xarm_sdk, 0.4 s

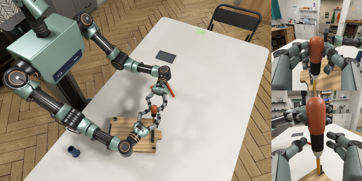R 654 25 210, 13 99 1, 99 -13 -1, 43, tips 0 -31 145, 12 30 146, -12 30 146. L 654 36 261, 21 -98 -1, -98 -21 0, 27, tips 0 21 145, 12 -23 146, -12 -23 146. Base. Camera 831 -374 1088, -32 46 -83, 86 51 -5
right.set_servo_cartesian([654.3, 25.1, 210.2, -39.2, -89.0, -58.5])
right.set_gripper_position(292)
right.move_thumb(0.0, -30.7, 145.1)
right.move_index(11.5, 29.8, 146.2)
right.move_middle(-11.5, 29.7, 146.4)
left.set_servo_cartesian([653.7, 36.3, 261.5, 159.2, -89.3, -57.2])
left.set_gripper_position(180)
left.move_thumb(0.0, 21.2, 144.7)
left.move_index(11.5, -22.6, 146.0)
left.move_middle(-11.5, -22.7, 146.1)
base.move(0.0, 0.0, 0.0)

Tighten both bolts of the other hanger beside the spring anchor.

right.set_servo_cartesian([654.1, 24.9, 215.0, -15.6, -89.2, -84.1])
right.set_gripper_position(293)
right.move_thumb(0.0, -30.8, 144.9)
right.move_index(11.5, 29.7, 146.1)
right.move_middle(-11.5, 29.6, 146.4)
left.set_servo_cartesian([654.7, 36.8, 267.1, 152.7, -89.2, -52.8])
left.set_gripper_position(81)
left.move_thumb(0.0, -10.3, 128.2)
left.move_index(11.5, 3.6, 135.7)
left.move_middle(-11.5, 3.8, 135.0)
